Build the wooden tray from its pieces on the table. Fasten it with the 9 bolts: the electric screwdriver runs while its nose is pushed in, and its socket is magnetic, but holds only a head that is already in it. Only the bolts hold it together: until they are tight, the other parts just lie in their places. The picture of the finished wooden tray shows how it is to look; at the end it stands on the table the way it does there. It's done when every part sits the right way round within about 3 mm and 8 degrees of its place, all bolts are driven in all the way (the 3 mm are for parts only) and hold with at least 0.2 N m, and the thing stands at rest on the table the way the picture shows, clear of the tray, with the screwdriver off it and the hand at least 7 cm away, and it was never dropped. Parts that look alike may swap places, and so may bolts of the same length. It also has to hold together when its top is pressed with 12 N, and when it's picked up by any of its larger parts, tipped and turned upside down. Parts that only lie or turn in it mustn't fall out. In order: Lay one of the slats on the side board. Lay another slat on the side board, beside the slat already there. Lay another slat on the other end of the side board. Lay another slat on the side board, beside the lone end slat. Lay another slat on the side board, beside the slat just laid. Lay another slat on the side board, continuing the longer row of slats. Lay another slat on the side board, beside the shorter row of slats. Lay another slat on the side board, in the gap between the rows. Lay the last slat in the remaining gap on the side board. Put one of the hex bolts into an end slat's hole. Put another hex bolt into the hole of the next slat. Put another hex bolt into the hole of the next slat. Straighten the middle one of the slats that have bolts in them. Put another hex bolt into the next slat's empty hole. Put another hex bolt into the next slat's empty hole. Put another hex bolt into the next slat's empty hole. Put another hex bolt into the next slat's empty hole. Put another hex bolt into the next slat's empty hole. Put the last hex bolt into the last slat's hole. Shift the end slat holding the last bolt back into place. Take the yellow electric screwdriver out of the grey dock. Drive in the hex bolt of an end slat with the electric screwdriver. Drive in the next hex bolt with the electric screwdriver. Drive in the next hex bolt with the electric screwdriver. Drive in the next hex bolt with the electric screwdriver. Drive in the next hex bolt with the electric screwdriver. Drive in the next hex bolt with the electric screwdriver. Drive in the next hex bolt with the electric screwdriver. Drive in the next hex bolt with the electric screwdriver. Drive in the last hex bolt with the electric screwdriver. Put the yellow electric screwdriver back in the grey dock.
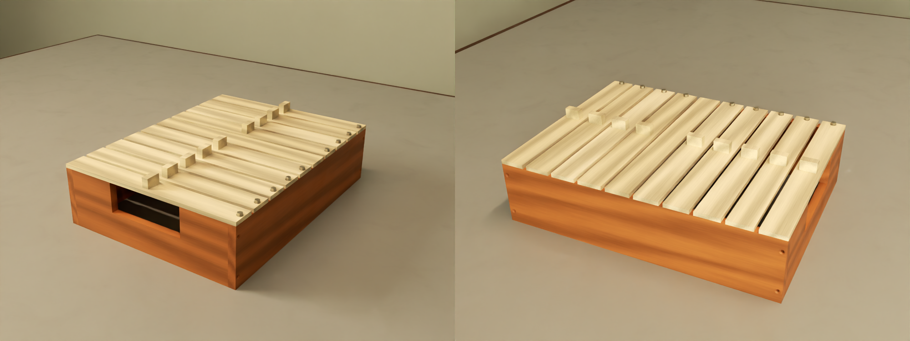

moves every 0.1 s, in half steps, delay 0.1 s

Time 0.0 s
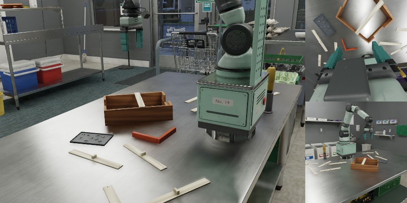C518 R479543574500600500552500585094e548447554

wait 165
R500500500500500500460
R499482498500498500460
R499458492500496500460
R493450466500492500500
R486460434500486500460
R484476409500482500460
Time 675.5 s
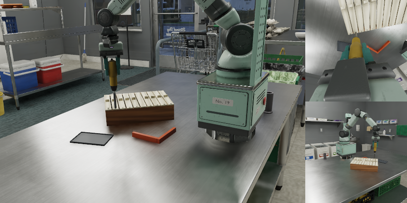C518 R457568562500600501599500517037e522462545

hold
hold
hold
hold
hold
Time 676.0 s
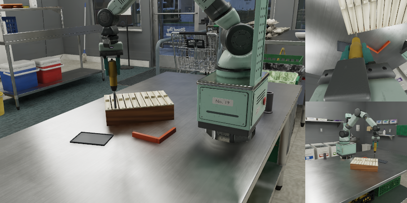C518 R457568562500600501599500517037e522462545

hold
R502508499
hold
R502508499
hold
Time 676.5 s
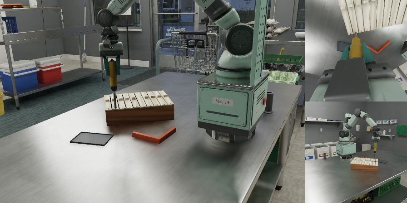C518 R457569562500600501599500517037e521462546

R502508499
hold
R503508501
hold
R502508499
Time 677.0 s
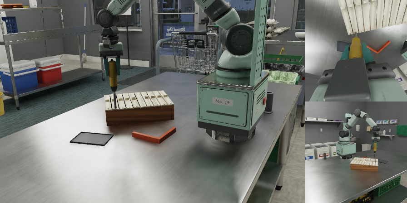C518 R457569563500600501599500517037e521462546

R502508499
hold
R502508499
hold
R502508499
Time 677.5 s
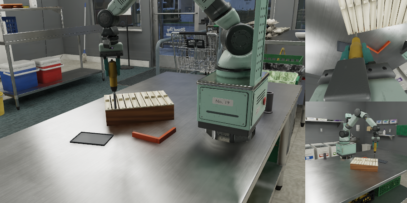C518 R457569563500600501599500517037e521462546

hold
hold
R502508499
hold
R502508499
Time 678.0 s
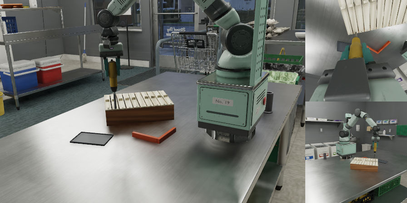C518 R457569562500600501598500518037e521462546

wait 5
R502510499
hold
R504508498
hold
hold
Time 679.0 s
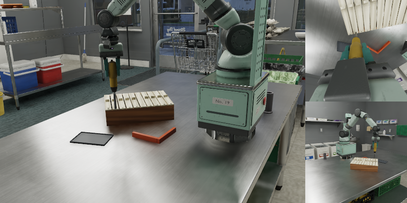C518 R457569563500600501599500517037e521462546

R502508499
hold
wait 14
R495504498500500494500
R486500497501500487500
R472500494502500478500
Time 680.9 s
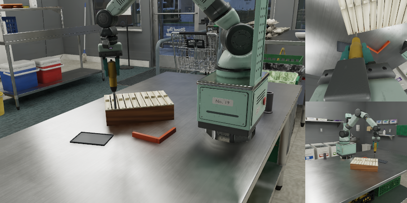C518 R456569562505600502598495517037e519465545

R461504495504500472500
R456508492505500470500
R456510492507500469500
R462510492506500474500
R469508493504500479500
